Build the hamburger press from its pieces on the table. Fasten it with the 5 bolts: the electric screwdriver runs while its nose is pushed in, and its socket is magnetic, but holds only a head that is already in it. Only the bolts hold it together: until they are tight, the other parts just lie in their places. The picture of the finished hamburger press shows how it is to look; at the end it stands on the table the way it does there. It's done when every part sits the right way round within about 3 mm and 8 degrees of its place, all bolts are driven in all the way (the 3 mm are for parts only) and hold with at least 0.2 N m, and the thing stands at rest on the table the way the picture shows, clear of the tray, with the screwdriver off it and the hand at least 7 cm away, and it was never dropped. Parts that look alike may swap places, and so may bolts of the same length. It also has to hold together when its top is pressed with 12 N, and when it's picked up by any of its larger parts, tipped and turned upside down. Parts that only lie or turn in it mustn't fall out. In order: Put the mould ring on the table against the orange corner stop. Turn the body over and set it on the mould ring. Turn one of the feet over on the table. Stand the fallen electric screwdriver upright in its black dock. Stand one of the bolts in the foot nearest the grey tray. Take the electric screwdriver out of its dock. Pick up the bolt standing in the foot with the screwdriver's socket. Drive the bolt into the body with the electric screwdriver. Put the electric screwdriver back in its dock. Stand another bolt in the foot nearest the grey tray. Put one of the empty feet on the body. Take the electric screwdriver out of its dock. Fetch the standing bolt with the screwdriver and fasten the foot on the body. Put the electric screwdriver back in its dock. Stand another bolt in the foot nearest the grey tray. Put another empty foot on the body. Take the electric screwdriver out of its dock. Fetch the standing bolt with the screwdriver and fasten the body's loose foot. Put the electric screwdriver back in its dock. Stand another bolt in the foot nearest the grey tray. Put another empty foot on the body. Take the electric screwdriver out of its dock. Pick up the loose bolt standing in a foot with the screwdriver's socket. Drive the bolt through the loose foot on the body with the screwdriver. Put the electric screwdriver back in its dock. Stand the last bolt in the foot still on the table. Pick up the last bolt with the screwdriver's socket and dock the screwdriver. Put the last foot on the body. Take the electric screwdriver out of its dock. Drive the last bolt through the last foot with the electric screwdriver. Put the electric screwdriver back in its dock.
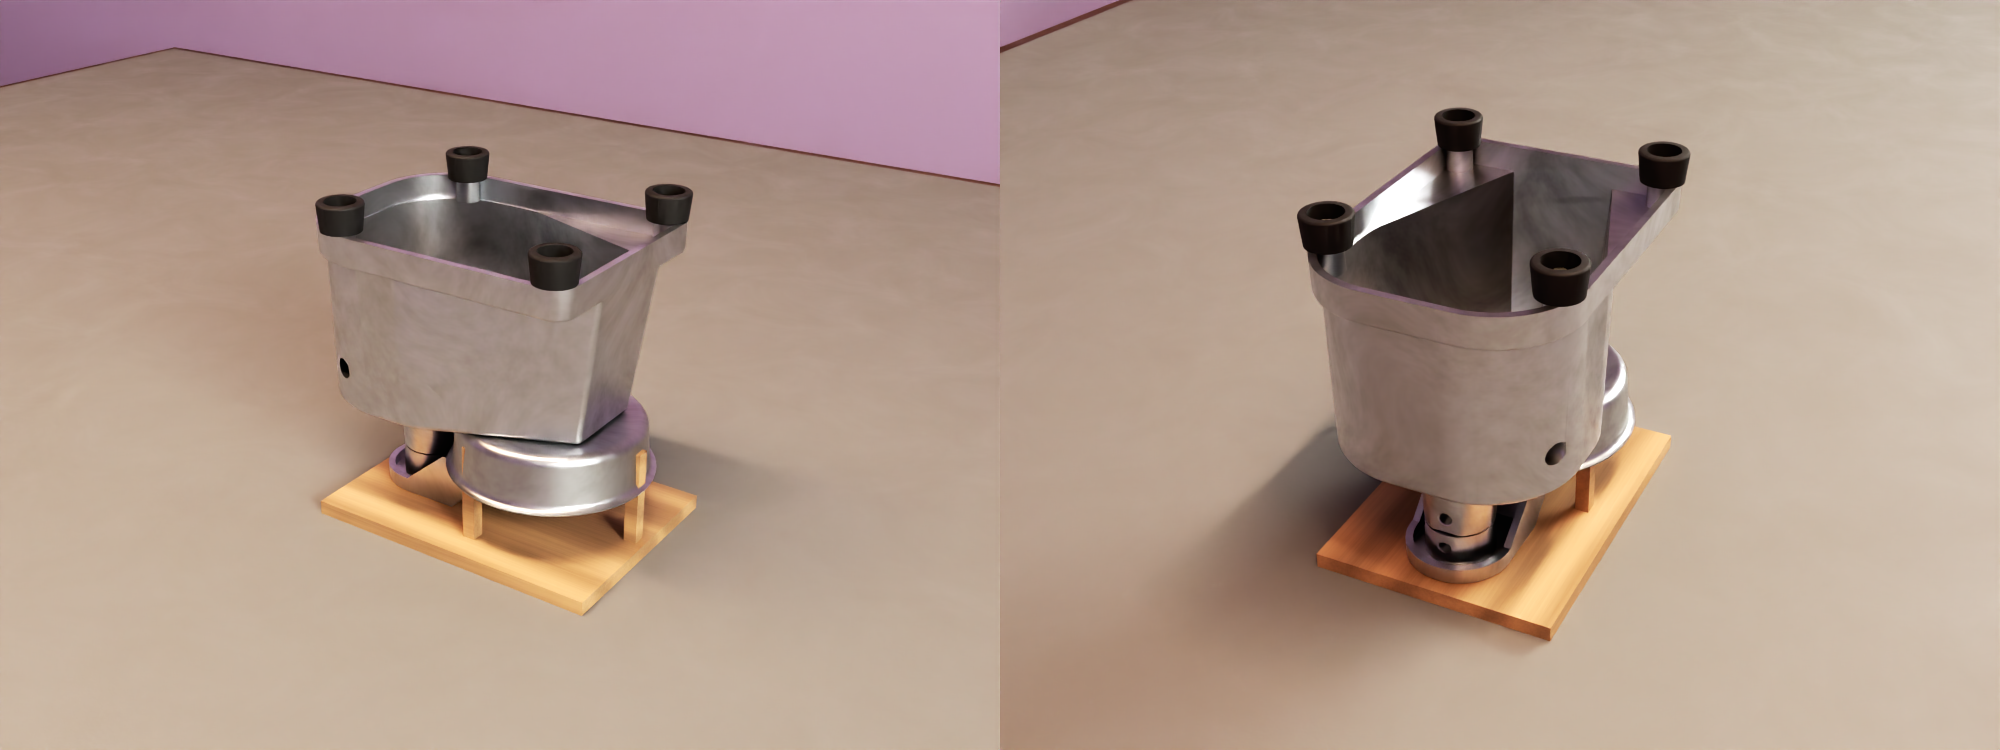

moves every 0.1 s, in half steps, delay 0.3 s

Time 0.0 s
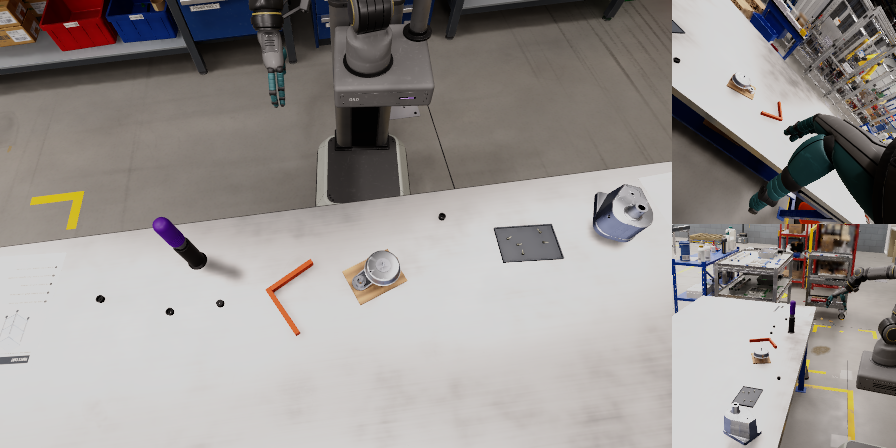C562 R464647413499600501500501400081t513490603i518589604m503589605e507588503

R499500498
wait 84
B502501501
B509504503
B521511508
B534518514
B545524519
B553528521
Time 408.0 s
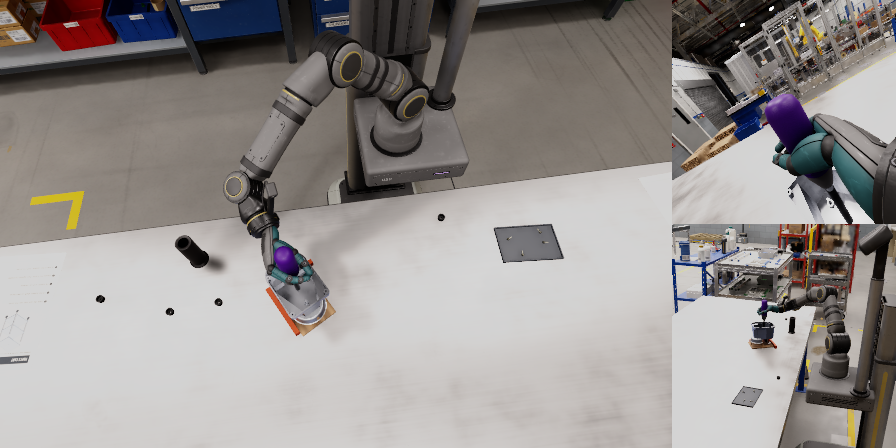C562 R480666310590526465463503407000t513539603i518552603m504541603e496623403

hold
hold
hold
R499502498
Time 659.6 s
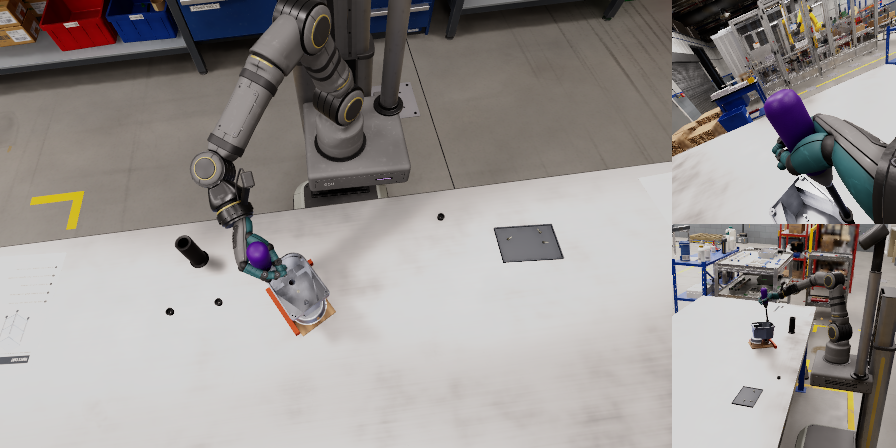C562 R471654307585543469461510408000t514545599i520547603m504536600e481607408

R519514510487496509500
R516512509
hold
hold
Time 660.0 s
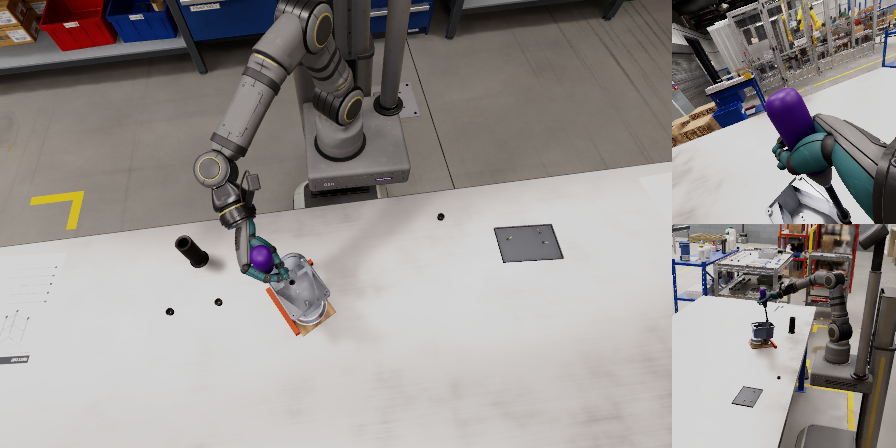C562 R472654306582548469461508408000t514545599i520547603m504536600e482607408

hold
hold
hold
R508510498
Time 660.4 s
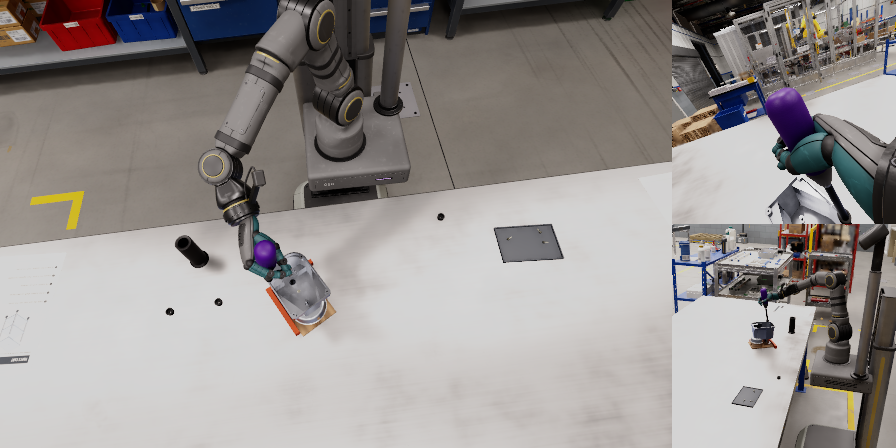C562 R473654308582548468461504408000t514545599i520547603m504536600e484607409

R510510506492498502500
R512510514486498503500
R510510519481498503500
R505510518483498498500
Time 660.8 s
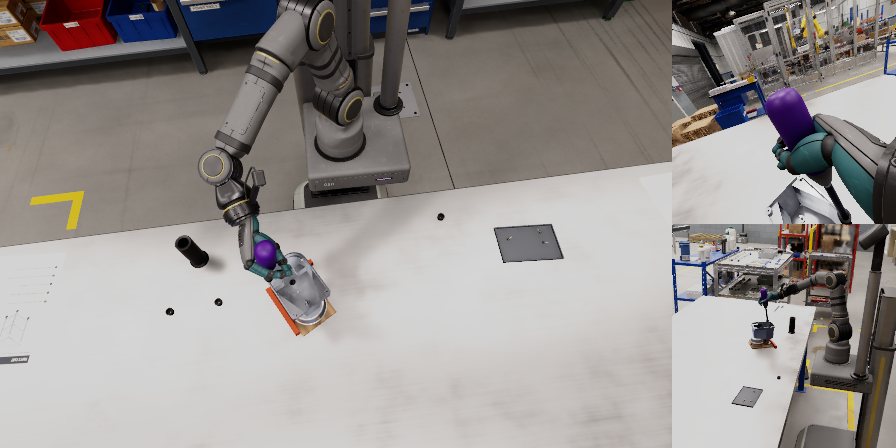C562 R473654308582548468462504408000t514545599i520547603m504536600e484607409

R496508509489498492500
R488506499500500487500
R487506489508500485500
R488506482513502486500
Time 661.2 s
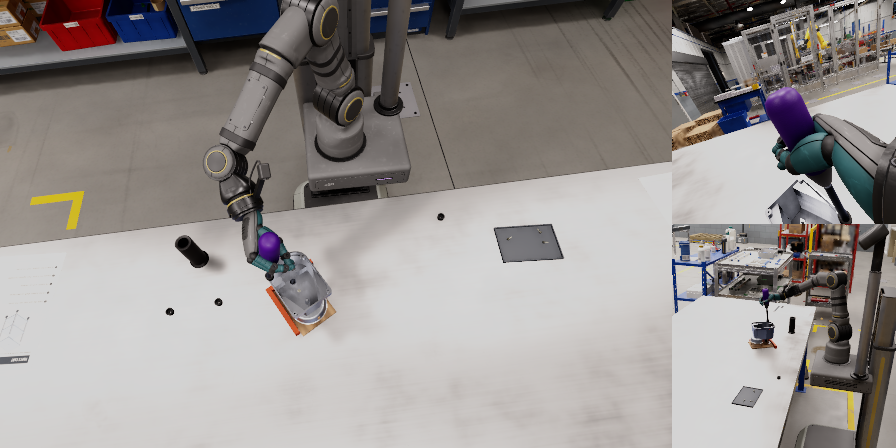C562 R474654310581547465463496407000t514545599i520547603m504536600e485606411

R492506477517502489500
R495510471521504493500
R501512468526502497500
R507514467524502503500
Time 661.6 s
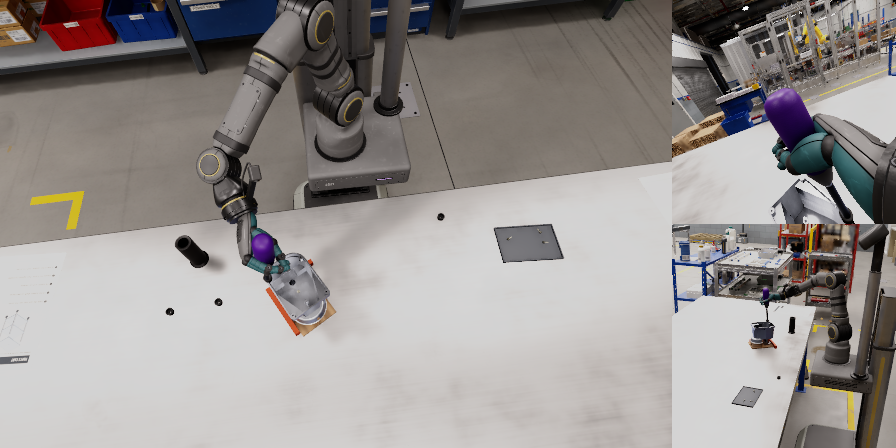C562 R472654309584542467462502407000t514545599i520547603m504536600e483607410

R514516476515500508500
R517516489504500512500
R521518505495498512500
R520518512488496511500
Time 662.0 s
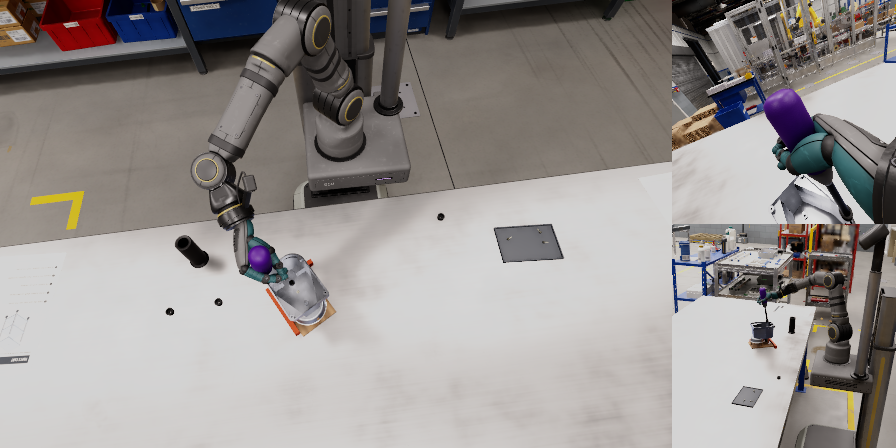C562 R471654305584546470461512409000t514545599i520547603m504536600e482608407

R516514512489496508500
hold
hold
hold
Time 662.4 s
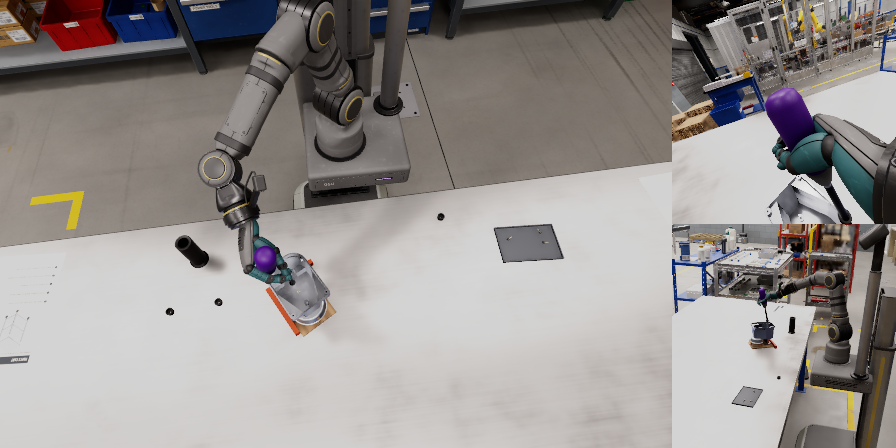C562 R473655306580551469460507408000t514545599i520547603m504536600e483607408

hold
hold
hold
R507510505494498501500
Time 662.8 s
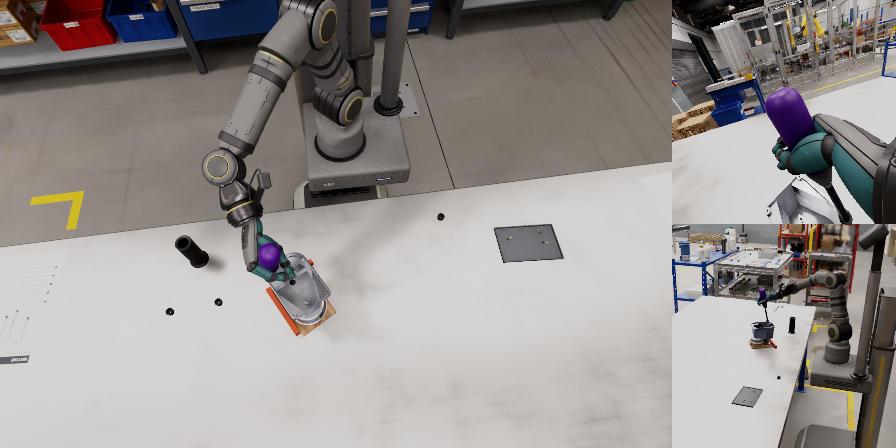C562 R474655307580552469461504408000t514545599i520547603m504535600e484606410

R510510515486496503500
R510510522480496504500
R504508525479496500500
R497508515485498494500
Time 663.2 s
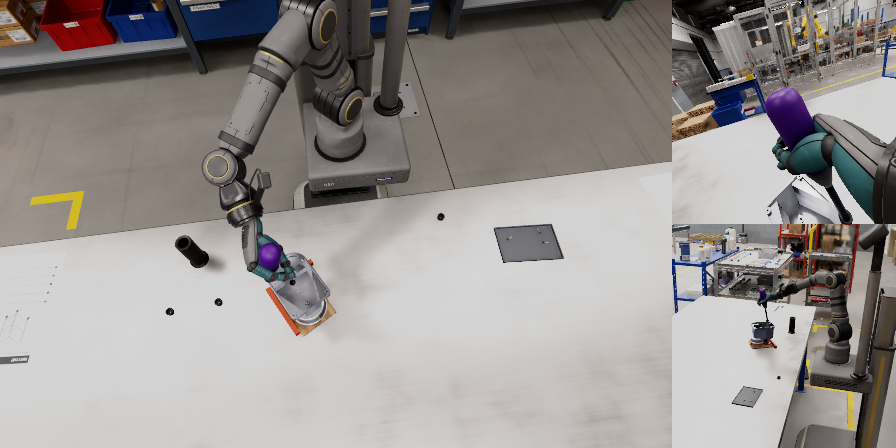C562 R474655307580552468461503408000t514545599i520547603m504535600e484606410

R484500504497500486500
R481500490507502483500
R482502480516504484500
R487506471523504488500
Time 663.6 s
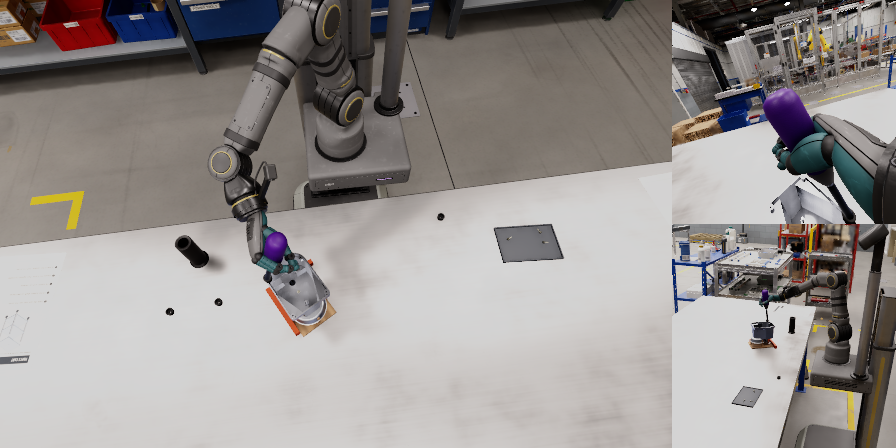C562 R475655310580549465464494407000t514545599i520547603m504535600e486606412

R491508466529504491500
R494512464530504497500
R500516466530504502500
R507518476521502509500
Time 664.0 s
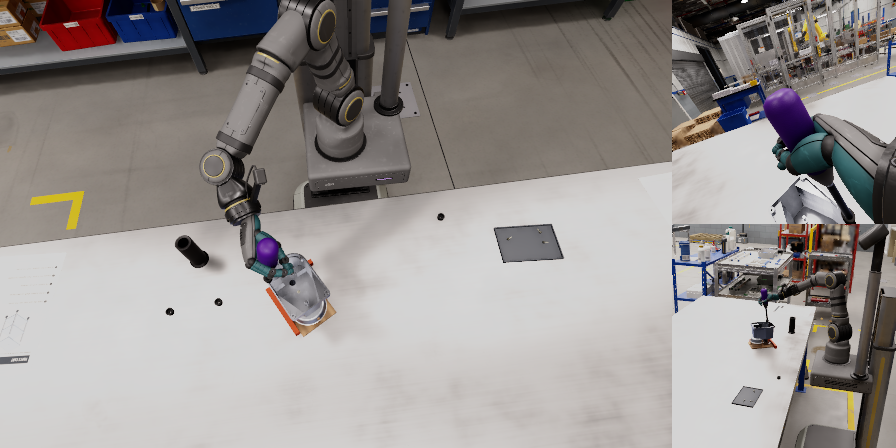C562 R473654308583546468462504408000t514545599i520547603m504535600e484606410

R513516491507500512500
R516514509492498515500
R516512521482496517500
R512510523482496512500
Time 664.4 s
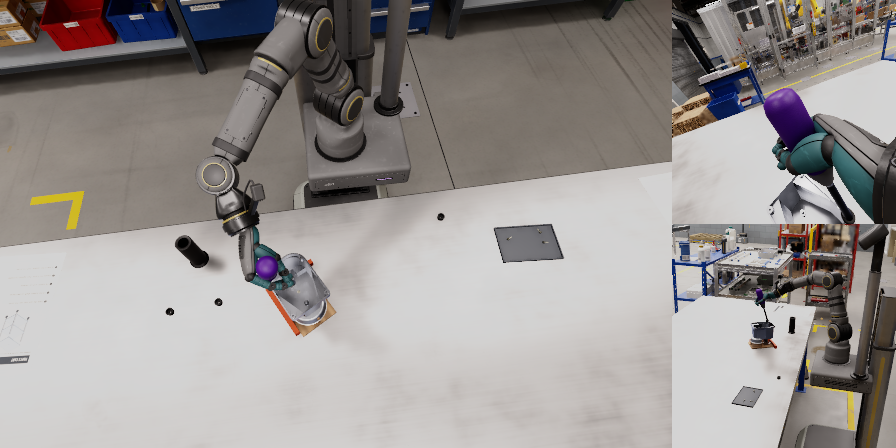C562 R474656303581553474460516410000t514545599i520547603m504535600e482608406

hold
R499508507494500501500
hold
hold
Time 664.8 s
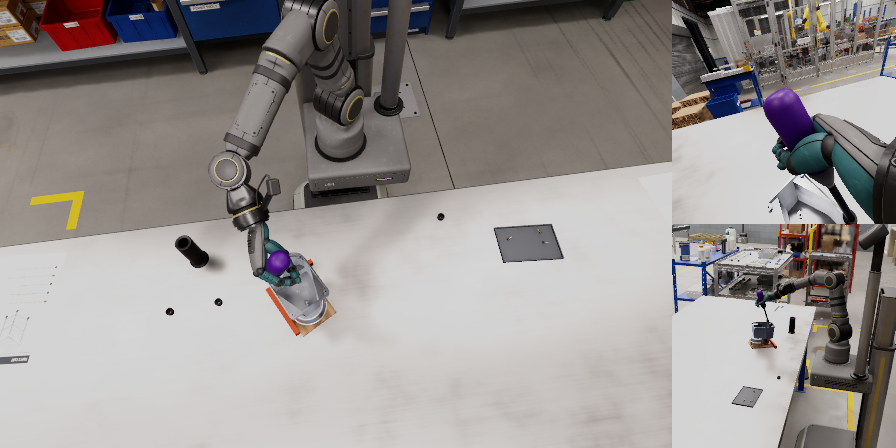C562 R476657306576558472461506408000t514545599i520547603m504535600e485606409

hold
R495506498
hold
R499504498502500499500
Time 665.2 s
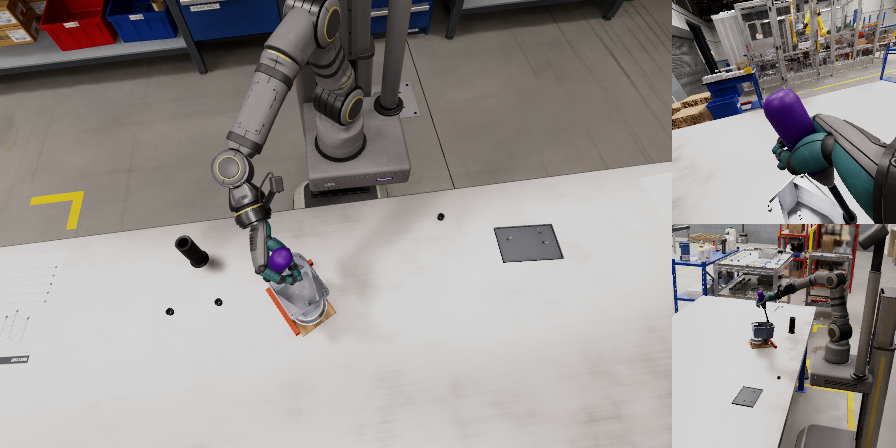C562 R477657306576558471461504408000t514545599i520547603m504535600e486606410

R501504497501500502500
R504504495502500504500
R504502495
R504502498501500502500
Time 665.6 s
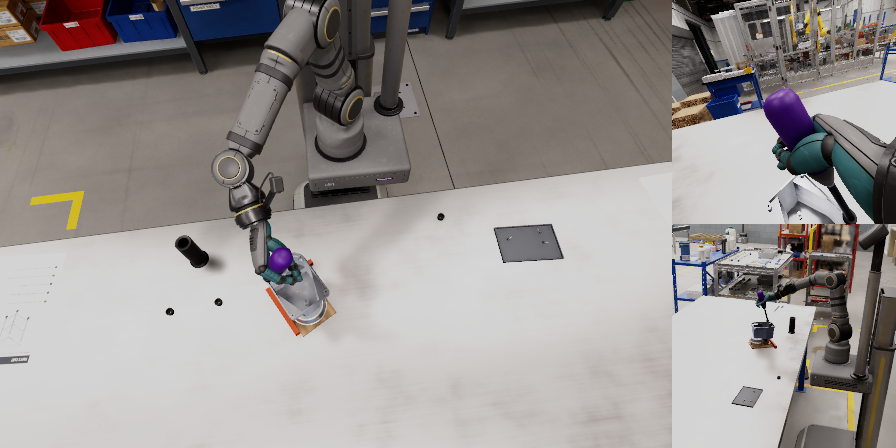C562 R477657306576559471461504408000t514545599i520547603m504535600e486606410

R504500498
R504500498501500502500
R504498498
R501492497501500497500
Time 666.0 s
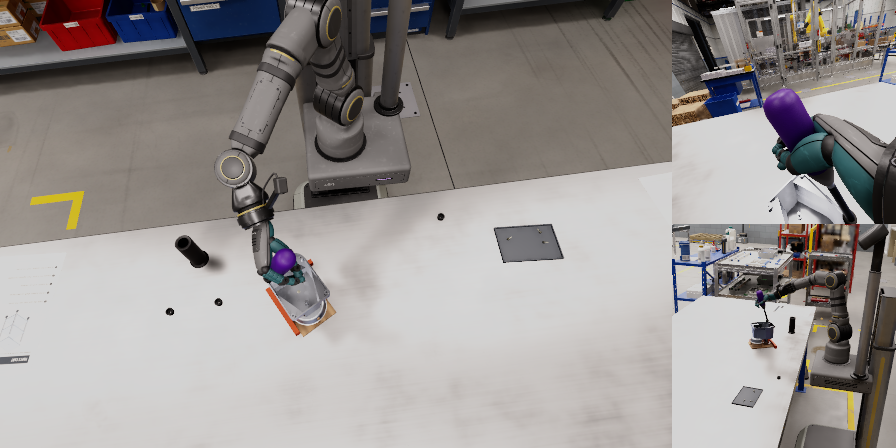C562 R478657305574561471461504408000t514545599i520547603m504535600e486606410

R497484499498500492500
R490474503495500487500m500496498
R488472507492500486500
R489480506494500489500
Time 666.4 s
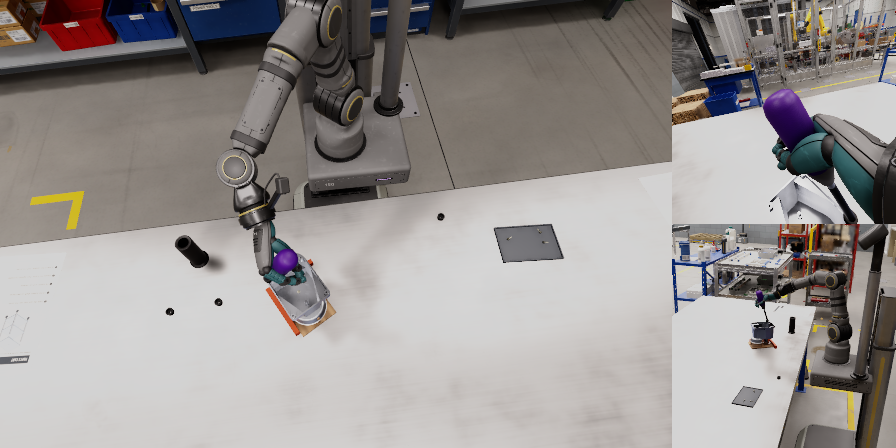C562 R478656305574561472461505408000t514545599i520547603m504535600e487606411

hold
hold
hold
hold
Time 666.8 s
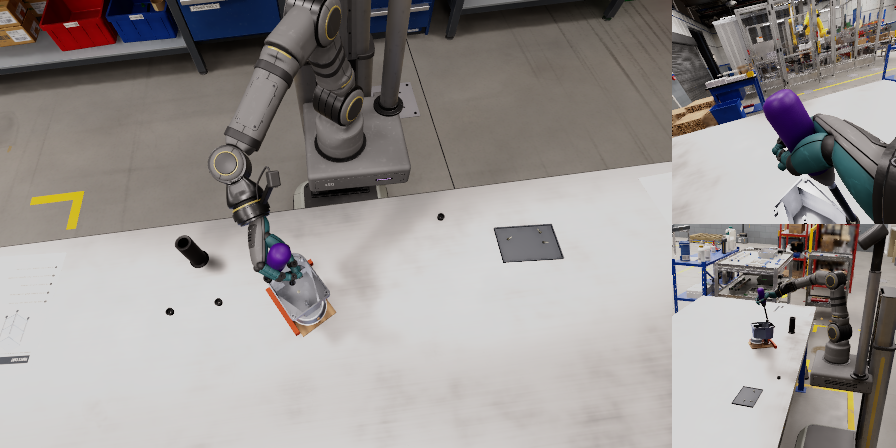C562 R477653306578555470462504408000t513546599i520546603m504535600e486606411

hold
hold
Rt506525483
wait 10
Rm500497499
hold
hold
Rt505525482m500496498
hold
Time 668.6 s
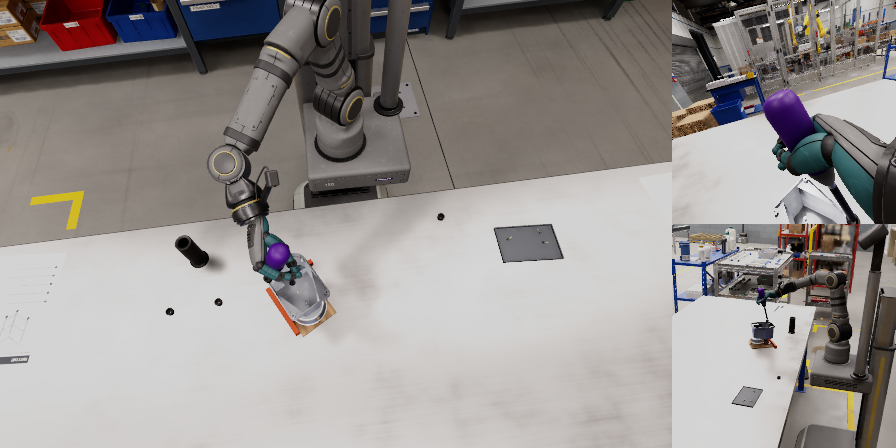C562 R477652306579554470462504408000t514546599i520547603m504535600e486606411

hold
Rt506524483m500497499
Ri497485492
hold
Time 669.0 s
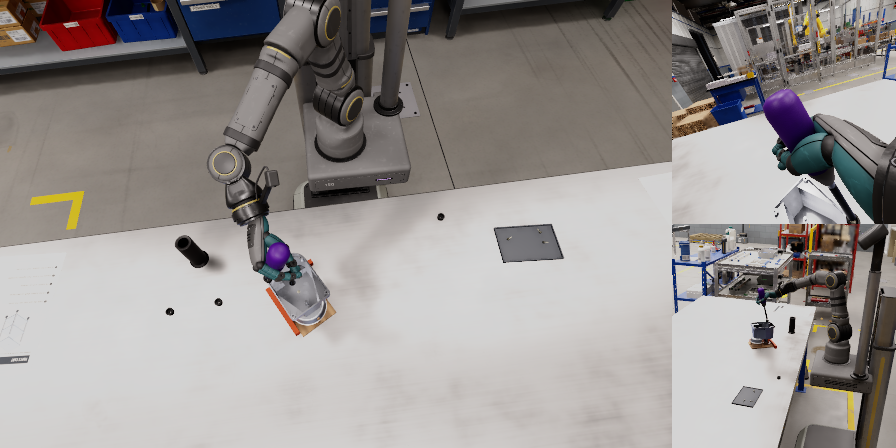C562 R477652306579554470462504408000t514546599i520546603m504535600e486606411

Rm500496499
Ri500480490m500497500
hold
Rm500498500
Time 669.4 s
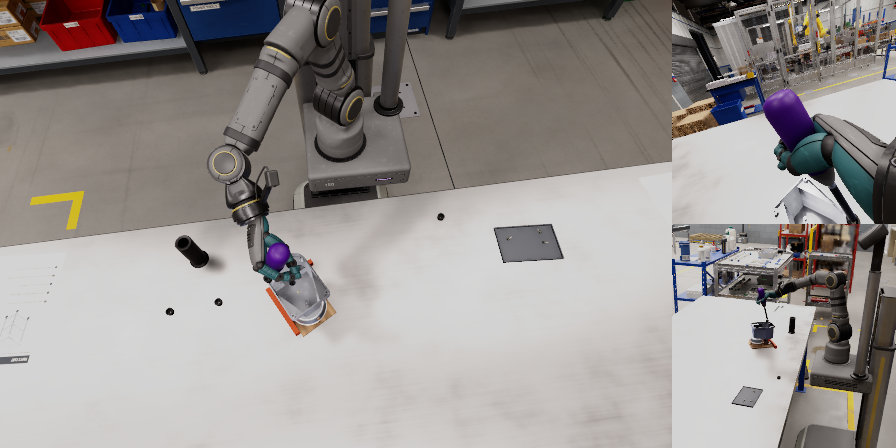C562 R477652306579554470462504408000t514546599i516549603m504535599e486606411

Ri499482491
hold
Rt506523484i498483491m500496498
hold
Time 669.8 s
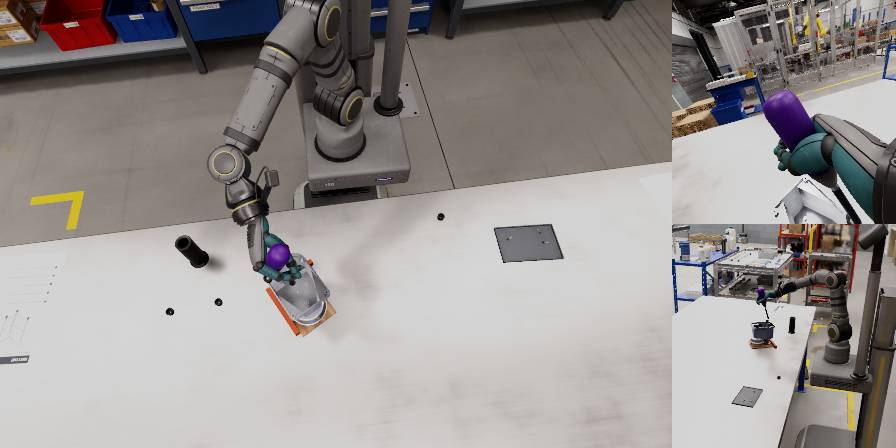C562 R477652306579554470462504408000t513546598i518547603m504535600e486606411

hold
hold
Ri497484492
hold
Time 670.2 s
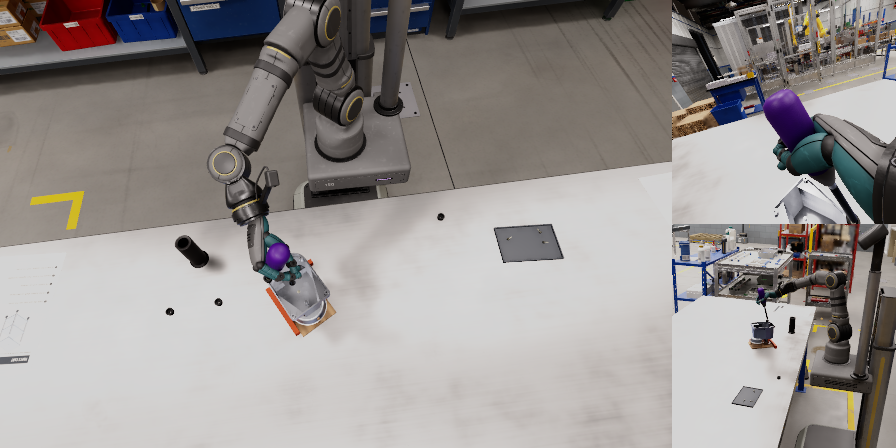C562 R477652306579554470462504408000t514546599i519547603m504535600e486606411

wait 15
Rt505523485
hold
hold
hold
hold
hold
hold
Rm500495498
hold
hold
hold
hold
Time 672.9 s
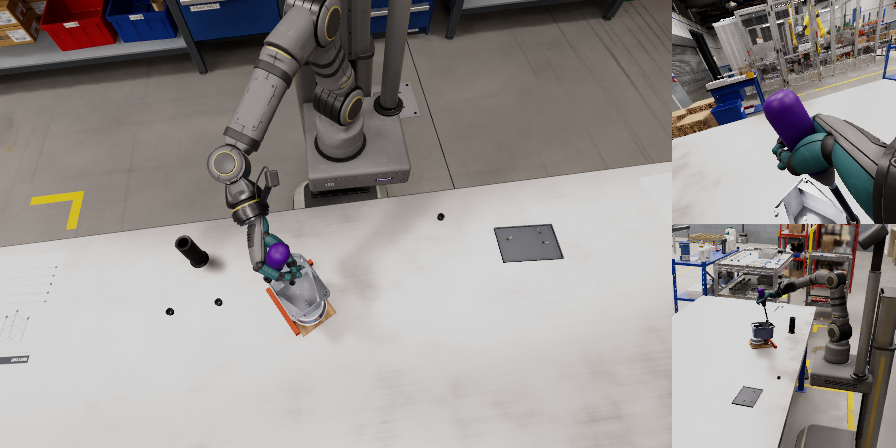C562 R477652306579554470462504408000t514546599i520546602m504535600e486606411

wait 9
Rm500496497
hold
hold
Rt506523485
hold
hold
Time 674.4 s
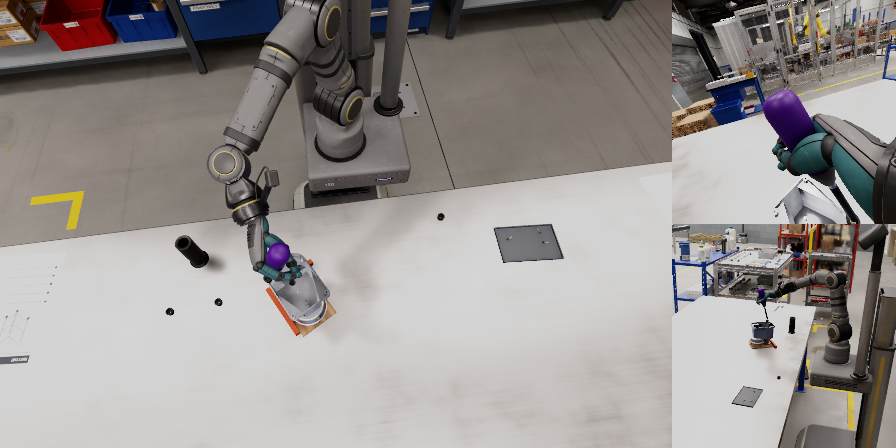C562 R477652306579554470462504408000t514546599i520546602m504535599e486606411

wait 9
Rt507523484
Rm500496499
hold
hold
Rt506523485m500496498
hold
hold
hold
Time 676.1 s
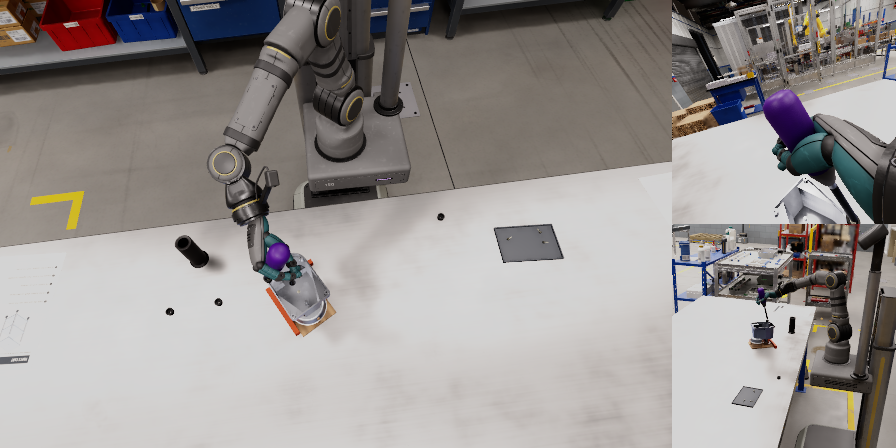C562 R477652306579554470462504408000t514546599i520546602m504535600e486606411

hold
Rt507523485
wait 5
R492490502497500495500t506518489i497489494m500498499
R481476508494500485500t505512495i497493497m500500501
R469462514488500474500t505508497i497495498m500501502
R459450520485500467500t504506498i498496498m500502502
R454444520486500469500t504505499i499495498m500502502
R455440518490502478500t504503499i499496498
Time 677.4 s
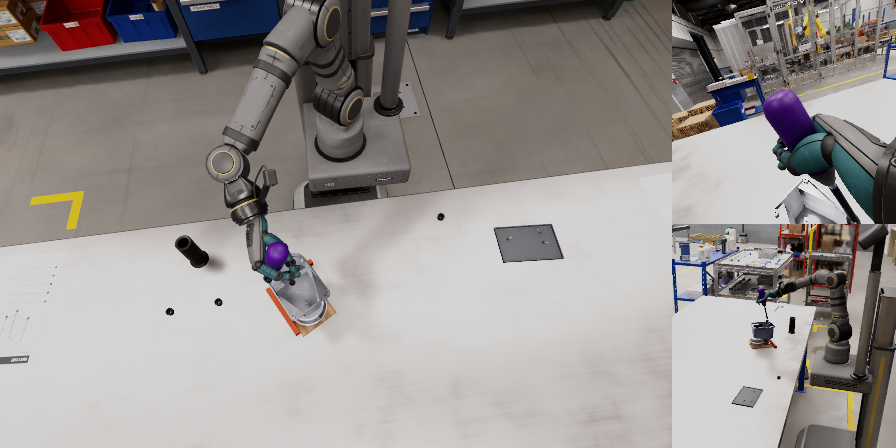C562 R476651306580552469462504408000t514546599i519547603m504535600e486606411

R445446521495506487500t504502500i499496499m500502501
R424456528498510492500t503502500
R400472538497514495500
R385484544497516495500i499496499
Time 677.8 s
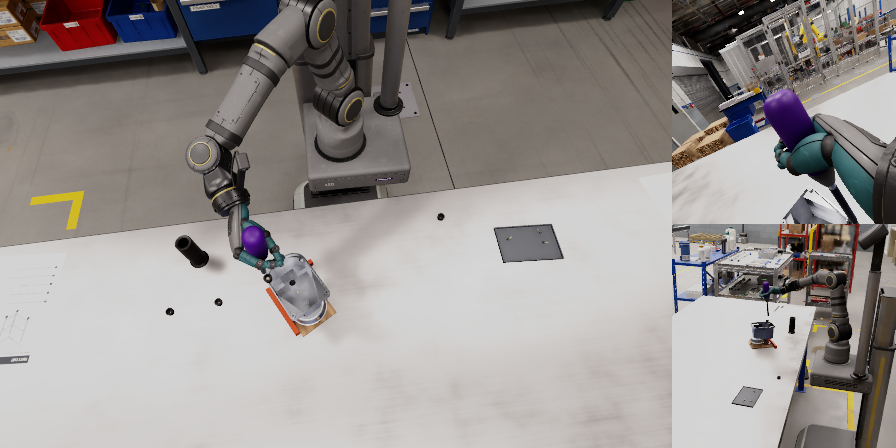C562 R470643309587535466462504408000t514544600i518550603m504537602e484606411

R380496547497518495500
R379504545497518495500i500497499
R380510547499518494500t501504499
R381514549497518495500
